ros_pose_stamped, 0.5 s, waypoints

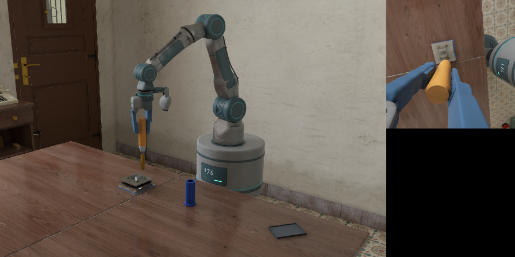R 456 -165 1019, -1 -2 -100, -85 53 0, 32. Base. Camera 1752 979 1505, -79 -55 -27, -57 82 1
pose: {position: {x: 0.4563, y: -0.1645, z: 1.0193}, orientation: {x: 0.487, y: -0.873, z: 0.005, w: 0.009}}
gripper: {position: 0.0321}
base: {forward: 0.0000, left: 0.0000, turn_left: 0.000}

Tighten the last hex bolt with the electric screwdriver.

pose: {position: {x: 0.4530, y: -0.1589, z: 1.0074}, orientation: {x: 0.487, y: -0.874, z: 0.006, w: 0.003}}
gripper: {position: 0.0000}
